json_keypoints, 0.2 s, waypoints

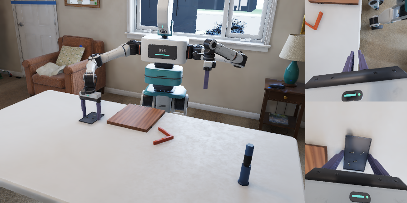R 558 -365 17, -1 0 -100, -18 -98 0, 96. L 390 320 234, 0 0 -100, -100 0 0, 16. Base. Camera 2025 326 767, -91 -19 -37, -21 98 3
{"right": {"points": [559.1, -365.5, 137.1, 568.6, -308.1, 17.3, 548.0, -422.0, 17.0]}, "left": {"points": [390.3, 320.3, 354.4, 372.4, 320.0, 234.4, 408.4, 320.0, 234.4]}, "base": [0.0, 0.0, 0.000]}

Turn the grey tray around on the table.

{"right": {"points": [558.5, -363.5, 163.1, 567.3, -312.7, 43.3, 549.1, -413.3, 43.0]}, "left": {"points": [389.4, 320.9, 354.7, 371.7, 320.5, 234.6, 407.7, 320.5, 234.7]}, "base": [0.0, -0.1, 0.000]}
